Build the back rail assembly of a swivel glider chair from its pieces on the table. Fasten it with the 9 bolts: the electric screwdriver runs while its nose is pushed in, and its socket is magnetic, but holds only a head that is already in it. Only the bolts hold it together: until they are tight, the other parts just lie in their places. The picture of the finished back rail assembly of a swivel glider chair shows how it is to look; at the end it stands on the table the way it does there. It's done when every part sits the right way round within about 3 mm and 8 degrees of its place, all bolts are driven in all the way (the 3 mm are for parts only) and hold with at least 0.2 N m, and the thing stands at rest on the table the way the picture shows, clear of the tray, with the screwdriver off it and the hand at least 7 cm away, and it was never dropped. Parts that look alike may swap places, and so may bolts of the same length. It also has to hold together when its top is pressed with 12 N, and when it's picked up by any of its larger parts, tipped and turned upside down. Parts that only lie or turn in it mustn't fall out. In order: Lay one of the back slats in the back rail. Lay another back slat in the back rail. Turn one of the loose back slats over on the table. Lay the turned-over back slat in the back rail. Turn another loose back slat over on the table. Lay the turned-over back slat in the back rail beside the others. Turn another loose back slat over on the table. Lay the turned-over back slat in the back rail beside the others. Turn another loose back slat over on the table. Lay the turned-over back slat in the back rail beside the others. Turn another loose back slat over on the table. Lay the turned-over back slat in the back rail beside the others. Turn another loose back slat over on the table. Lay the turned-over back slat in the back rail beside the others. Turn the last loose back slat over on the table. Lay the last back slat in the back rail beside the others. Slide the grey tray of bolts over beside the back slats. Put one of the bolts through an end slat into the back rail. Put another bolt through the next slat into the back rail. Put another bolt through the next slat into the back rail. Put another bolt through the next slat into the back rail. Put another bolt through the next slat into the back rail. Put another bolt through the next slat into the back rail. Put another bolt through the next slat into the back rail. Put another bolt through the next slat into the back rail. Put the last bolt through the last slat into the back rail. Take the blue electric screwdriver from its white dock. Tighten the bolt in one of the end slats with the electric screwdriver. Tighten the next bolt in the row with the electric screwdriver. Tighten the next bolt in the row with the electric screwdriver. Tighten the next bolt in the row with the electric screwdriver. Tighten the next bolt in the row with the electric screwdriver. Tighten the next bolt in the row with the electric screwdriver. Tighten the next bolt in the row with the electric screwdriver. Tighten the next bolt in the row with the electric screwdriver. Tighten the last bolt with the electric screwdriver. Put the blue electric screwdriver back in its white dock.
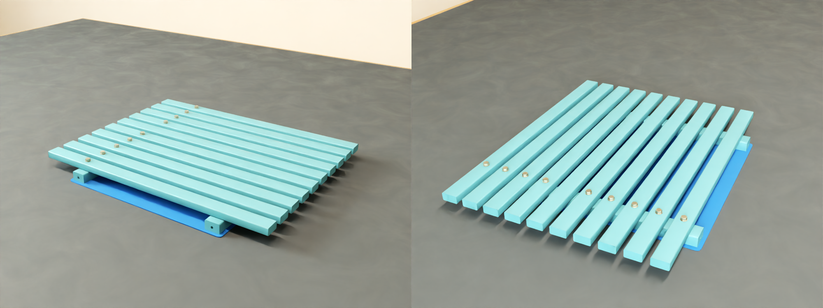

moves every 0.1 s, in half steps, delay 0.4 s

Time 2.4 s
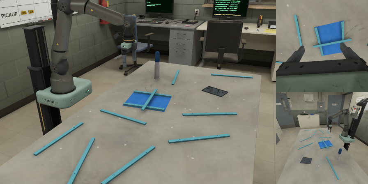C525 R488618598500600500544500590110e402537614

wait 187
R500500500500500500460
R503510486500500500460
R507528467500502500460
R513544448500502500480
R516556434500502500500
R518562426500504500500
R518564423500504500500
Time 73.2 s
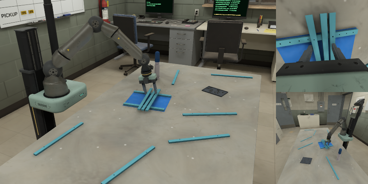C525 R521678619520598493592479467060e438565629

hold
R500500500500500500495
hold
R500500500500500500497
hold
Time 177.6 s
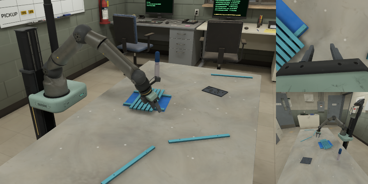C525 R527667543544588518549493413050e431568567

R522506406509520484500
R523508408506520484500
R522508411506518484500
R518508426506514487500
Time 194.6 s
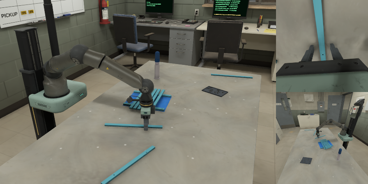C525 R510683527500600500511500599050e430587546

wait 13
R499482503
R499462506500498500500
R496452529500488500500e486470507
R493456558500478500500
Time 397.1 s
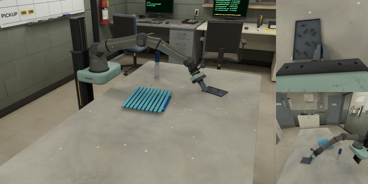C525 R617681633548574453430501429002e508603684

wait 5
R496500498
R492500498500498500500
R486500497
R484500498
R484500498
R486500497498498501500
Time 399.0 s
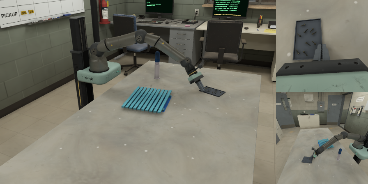C525 R612681633550574455432501427003e506596684

R486500497
R486500497
R485500496501498502500
R483500497
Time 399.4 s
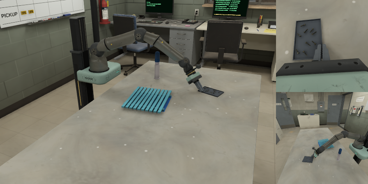C525 R609681632550574455432501426003e505594685

R486500497
R486500497
R486500497
R483500497499500503500
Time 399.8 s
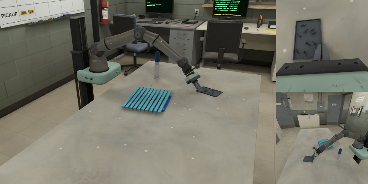C525 R607681632550574455433501426003e504591685

R483500497
R483500497
R486500497500498500500
R486500497
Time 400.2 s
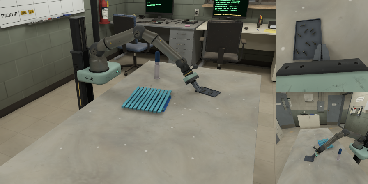C525 R605681631551574456433501425003e503589685

R486500497
R486500497
R486500497
R483500497
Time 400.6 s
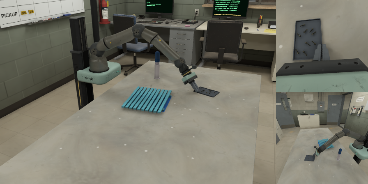C525 R602681631551574456434501425003e502587685

R482500495499500503500
R485500496
R488500496
hold
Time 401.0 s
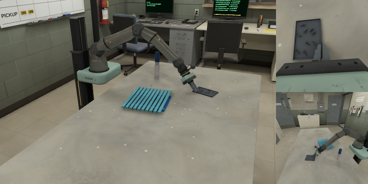C525 R600681631551574456434501425003e501585686

hold
R496500498500500500500
hold
hold
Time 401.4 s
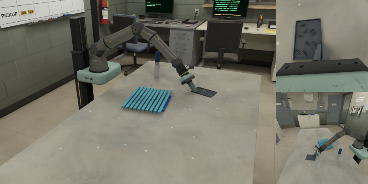C525 R597681630551574456435501424003e501584686

hold
hold
hold
hold
hold
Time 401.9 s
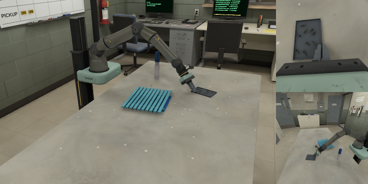C525 R597681630551574457435501424003e501584686

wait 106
R496500498499500503515
R496500498499500503509
R496500498500500500500
hold
R500494500
R500480500
R510468501
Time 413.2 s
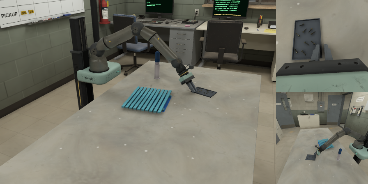C525 R597681630551574456435500424012e501584686

R531462503
R548466504
R557476505
R554484505500500500540
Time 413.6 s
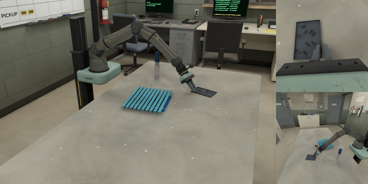C525 R597678630551574456435500424012e500582686

R543488503500500500540
R527490501500500500540
R513496501500500500540
R503500501499500498540
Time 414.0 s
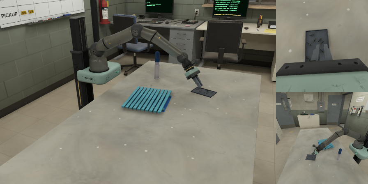C525 R608671631551574457435500424012e500586682

R500500500499500498523
hold
hold
hold
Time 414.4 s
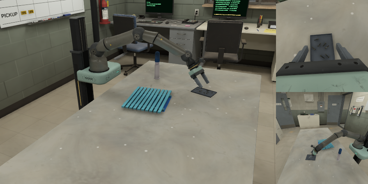C525 R613670631551575457435500424097e503592681

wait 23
R500502500
R503516501
R504534502
R504542502
R501538502
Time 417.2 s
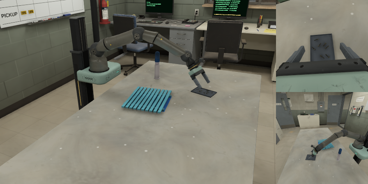C525 R613670631551574456435500424110e503592681

R500530500
R500520500
R500514500
R500510500
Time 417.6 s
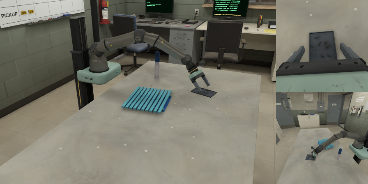C525 R613677632551574456435500424110e504595681

R500506500
hold
hold
hold
